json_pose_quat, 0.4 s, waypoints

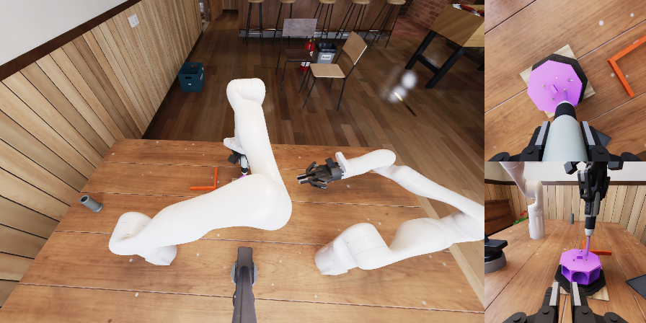R 339 -237 179, -16 95 -26, 99 17 1, 12. L 371 15 239, 0 0 -100, 50 87 0, 34. Camera -85 4 819, 62 3 -79, 5 -100 0
{"right": {"position": [0.339, -0.237, 0.179], "rotation": [0.464, -0.507, -0.609, -0.396], "gripper": 0.012}, "left": {"position": [0.371, 0.015, 0.239], "rotation": [0.001, -0.257, -0.966, 0.002], "gripper": 0.034}}

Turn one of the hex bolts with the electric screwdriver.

{"right": {"rotation": [0.463, -0.509, -0.609, -0.395]}, "left": {"position": [0.370, 0.015, 0.241], "rotation": [0.001, -0.258, -0.966, -0.001], "gripper": 0.000}}
